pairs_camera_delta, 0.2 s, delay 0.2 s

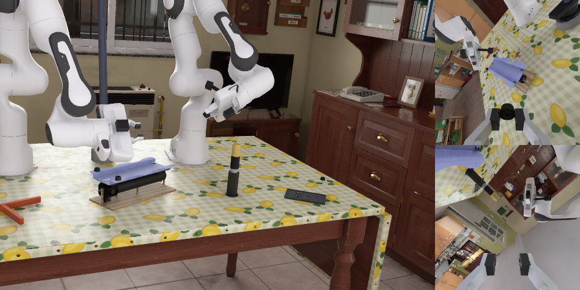R -257 -43 1771, 89 -4 45, -24 -88 41, 30. L -34 -116 1981, -83 50 -25, -5 37 93, 19. Camera 699, 9 -96 -27

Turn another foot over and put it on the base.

R: position x=+0 y=+0 z=+0 | L: position x=-65 y=+16 z=-74 rotation rx=-4.8 ry=-3.7 rz=+9.4 grip=-19
